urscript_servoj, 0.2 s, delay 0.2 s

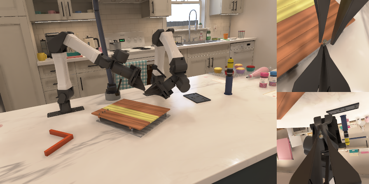R joints 59 1 125 -6 81 -5, 270 96 116, 31 82 -49, -94 35 0, 14. L joints 7 15 121 64 37 66, 277 113 97, -29 -77 -57, -94 35 0, 2. Camera 1169 -317 412, -88 38 -30, 41 91 -7
servoj([1.0332, 0.0187, 2.1781, -0.1080, 1.4145, -0.0883]) # right
rq_move(207) # right
servoj([0.1155, 0.2591, 2.1095, 1.1095, 0.6421, 1.1559]) # left
rq_move(248) # left

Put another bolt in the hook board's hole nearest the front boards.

servoj([1.0356, 0.0158, 2.1786, -0.1000, 1.4157, -0.0883]) # right
rq_move(254) # left
